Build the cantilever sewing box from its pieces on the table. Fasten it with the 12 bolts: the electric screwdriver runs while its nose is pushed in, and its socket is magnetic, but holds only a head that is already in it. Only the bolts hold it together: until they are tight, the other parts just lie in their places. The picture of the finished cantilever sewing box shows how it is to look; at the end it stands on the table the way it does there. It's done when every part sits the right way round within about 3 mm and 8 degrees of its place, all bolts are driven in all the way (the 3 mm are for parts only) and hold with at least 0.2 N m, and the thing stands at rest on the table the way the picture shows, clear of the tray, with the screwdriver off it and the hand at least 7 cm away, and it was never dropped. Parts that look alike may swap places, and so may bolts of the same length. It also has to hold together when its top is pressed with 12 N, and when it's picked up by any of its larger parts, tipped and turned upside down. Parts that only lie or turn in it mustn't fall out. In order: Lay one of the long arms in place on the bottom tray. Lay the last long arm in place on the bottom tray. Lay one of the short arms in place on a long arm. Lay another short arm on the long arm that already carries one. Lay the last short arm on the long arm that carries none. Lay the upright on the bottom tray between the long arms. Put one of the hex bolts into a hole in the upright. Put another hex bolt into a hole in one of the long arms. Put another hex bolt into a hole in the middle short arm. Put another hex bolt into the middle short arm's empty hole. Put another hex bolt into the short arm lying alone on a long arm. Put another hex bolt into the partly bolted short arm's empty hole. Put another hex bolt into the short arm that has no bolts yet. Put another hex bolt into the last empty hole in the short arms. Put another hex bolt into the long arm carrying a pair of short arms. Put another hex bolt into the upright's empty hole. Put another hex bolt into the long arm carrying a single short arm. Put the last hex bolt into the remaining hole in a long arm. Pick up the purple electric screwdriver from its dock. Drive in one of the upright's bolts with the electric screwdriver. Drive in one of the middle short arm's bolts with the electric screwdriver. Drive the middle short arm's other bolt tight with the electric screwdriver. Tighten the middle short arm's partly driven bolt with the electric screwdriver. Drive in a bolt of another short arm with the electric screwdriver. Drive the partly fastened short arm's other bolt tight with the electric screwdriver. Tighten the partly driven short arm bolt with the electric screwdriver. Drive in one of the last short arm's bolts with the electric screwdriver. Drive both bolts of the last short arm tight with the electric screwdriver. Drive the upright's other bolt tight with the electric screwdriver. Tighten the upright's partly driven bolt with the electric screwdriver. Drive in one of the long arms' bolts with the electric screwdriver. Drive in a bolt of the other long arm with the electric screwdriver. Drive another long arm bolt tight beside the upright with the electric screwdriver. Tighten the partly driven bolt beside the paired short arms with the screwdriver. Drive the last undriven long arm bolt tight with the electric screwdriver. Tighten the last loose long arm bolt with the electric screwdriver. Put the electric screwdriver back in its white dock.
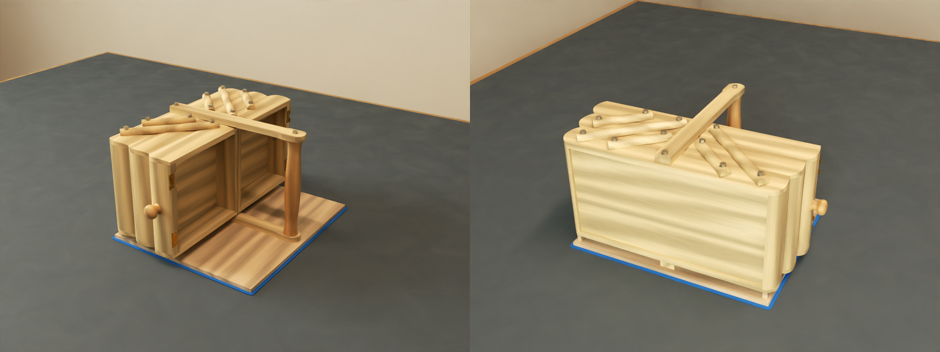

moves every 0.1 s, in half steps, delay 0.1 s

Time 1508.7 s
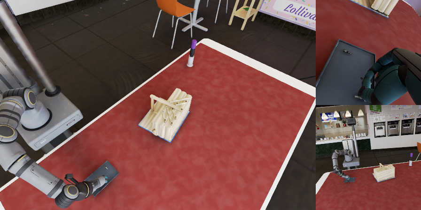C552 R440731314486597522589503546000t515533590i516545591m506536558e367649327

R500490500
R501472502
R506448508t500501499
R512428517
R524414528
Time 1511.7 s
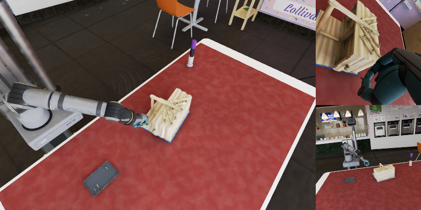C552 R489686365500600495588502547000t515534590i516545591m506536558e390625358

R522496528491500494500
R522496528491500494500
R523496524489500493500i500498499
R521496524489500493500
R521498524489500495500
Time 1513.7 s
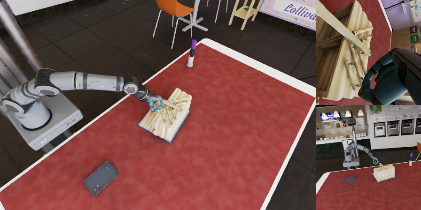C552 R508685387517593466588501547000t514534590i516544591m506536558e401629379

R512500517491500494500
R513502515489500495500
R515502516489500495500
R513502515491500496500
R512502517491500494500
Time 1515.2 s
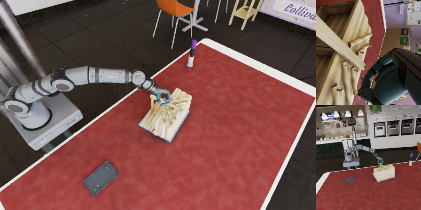C552 R519688398527580447589501546000t515534590i516544591m506536558e407639394

R509510512491500494500
R506512510491500494500
R504514507493500494500
R503514505495500497500
hold
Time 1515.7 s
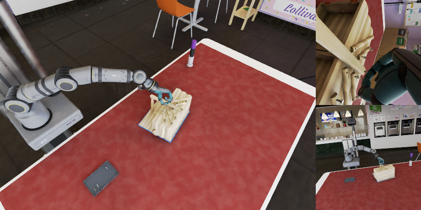C552 R521690400531575442589500546000t515534590i516544591m506536558e408642398

hold
hold
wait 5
Ri500499500
hold
hold
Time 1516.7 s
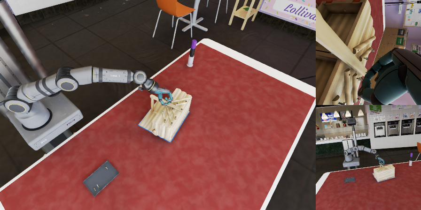C552 R521691401531574441589500546000t515534590i516544592m506536558e408643398

hold
hold
R498500500498500500500
R498500500495500497500
R498498500491500496500t500502499
R498498500489500493500
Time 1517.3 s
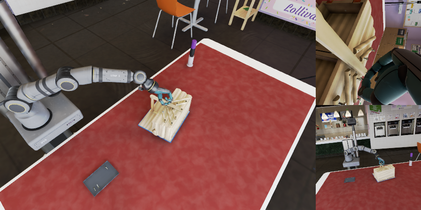C552 R521691401531573440589501546000t515534590i516544592m506536558e408643399

R498498500489500493500
R498498500489500493500i500498499
R498498500489500493500
R498498501489500493500
R498498500487500495500
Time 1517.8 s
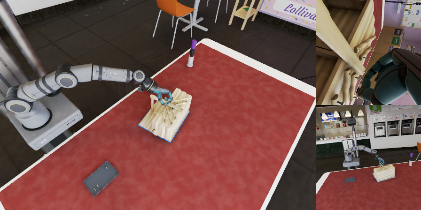C552 R521691401535566434589500547000t515534590i516544592m506536558e407642402

R498498500487500495500
R498500500489500495500
R496498499489500493500
R496498499489500493500
R498498500489500493500
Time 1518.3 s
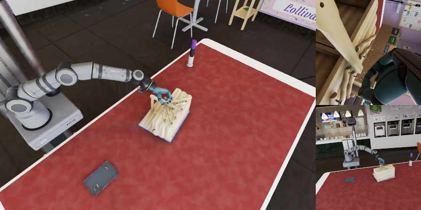C552 R521691401538558428588501547000t515534590i516544592m506536558e406642406

R498500500489500493500
R498500500489500493500
R498498501487500493500
R498498501489500495500
R498498500489500495500
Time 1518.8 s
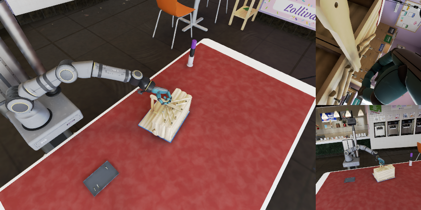C552 R521690401541550423588500547000t515534590i516544592m506536558e405643410

R498498500489500493500
R498500500489500493500
R498498500489500493500
R498498500489500493500
R498498500487500493500
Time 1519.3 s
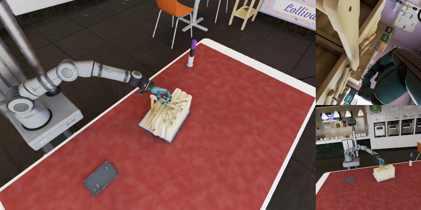C552 R521690401543541419588500547000t515534590i516544592m506536558e404645414

hold
R498498500495500497500
hold
hold
hold
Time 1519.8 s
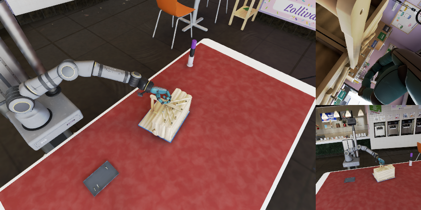C552 R521690402544534417588500547000t515534590i516544592m506536558e403646417

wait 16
Rt500501499
hold
hold
hold
hold
hold
hold
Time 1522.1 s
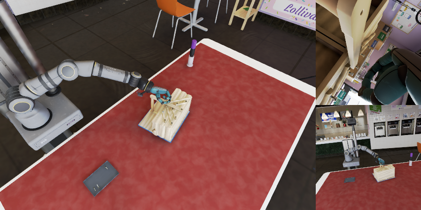C552 R521690402544534417588500547000t515533590i516544592m506536558e403646417

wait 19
R500500498
R500508498
R499518498
R499522498
R499522498e507510496
R501518496
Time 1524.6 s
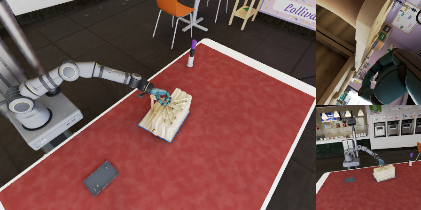C552 R521693402544534417588500547000t515533590i516544592m506536558e403648417

R501516496
hold
R498504500
hold
hold
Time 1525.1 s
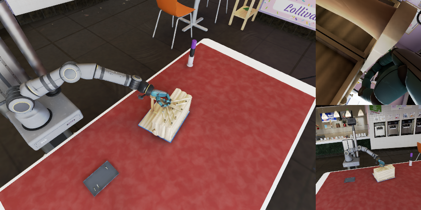C552 R521696401544534417588500547000t515533590i516544592m506536558e404650416

hold
hold
hold
hold
hold
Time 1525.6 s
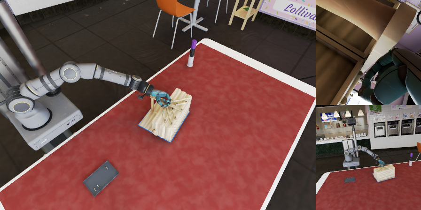C552 R521696402544534417588500547000t515533590i516544592m506536558e404650416

hold
R499498498500502502500
R499500498
hold
hold
hold
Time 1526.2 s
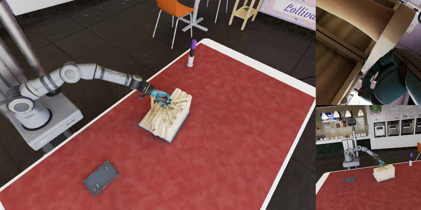C552 R521696402543535417589501546000t515533590i516544592m506536558e405650416

hold
hold
Rt500501500
hold
hold
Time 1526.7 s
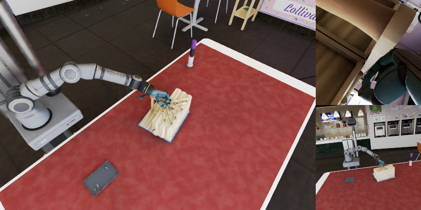C552 R521696402543535417589501546000t515533590i516544592m506536558e405650416

hold
hold
hold
hold
Rt500502499
